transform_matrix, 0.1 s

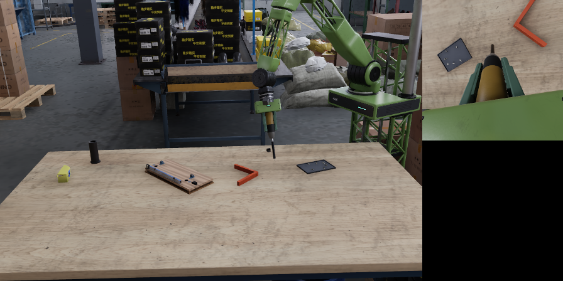R 754 169 167, 9 40 -91, 93 -35 -6, 34. Base. Camera 1763 1705 845, -39 -85 -37, -90 43 -3
matrix: 0.347 0.934 0.090 0.754 0.844 -0.352 0.405 0.169 0.409 -0.065 -0.910 0.167; gripper: 0.034
base: 0.000 0.000 0.000

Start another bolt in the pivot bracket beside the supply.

matrix: 0.439 0.894 0.093 0.788 0.831 -0.443 0.337 0.151 0.342 -0.071 -0.937 0.174; gripper: 0.024
